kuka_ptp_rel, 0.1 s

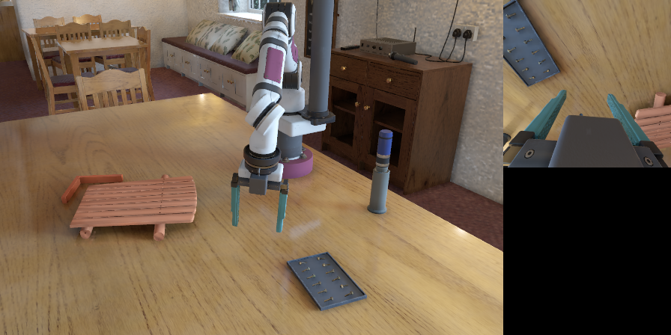R joints -53 50 75 -25 73 -17, 296 361 81, -1 -14 -99, 80 -60 8, 80. Camera 664 1038 550, -43 -81 -41, -88 47 -1

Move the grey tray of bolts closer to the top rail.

PTP_REL {A1 -2.69, A2 2.21, A3 -4.50, A4 -1.39, A5 3.52, A6 -4.10}
